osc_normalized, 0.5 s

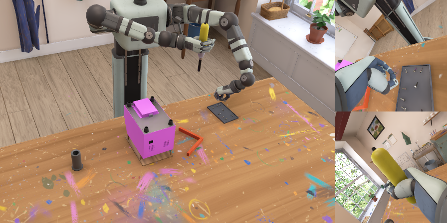R 551 152 481, 2 100 3, 100 -2 1, 0, tips 12 40 101, 18 41 104, 3 36 102, -9 34 98. L 468 301 73, -6 -3 -100, 57 82 -6, 0, tips 15 -35 90, 16 -45 91, 6 -37 53, -9 -36 47. Base. Camera 1753 -579 1218, -71 32 -63, 37 93 7

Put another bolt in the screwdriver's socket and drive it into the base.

[0.000, 0.000, 0.000, 0.000, 0.000, 0.000, 0.99, -0.006, 0.001, 0.005, 0.000, 0.000, 0.000, 0.000, 0.000, 0.000, 0.000, 0.000, 0.000, -0.035, 0.027, 0.136, 0.135, 0.259, 0.399, 1.00, 0.000, 0.000, 0.000, 0.000, 0.000, 0.000, 0.000, 0.000, 0.000, 0.000, 0.000, 0.000, 0.000, 0.000, 0.000]
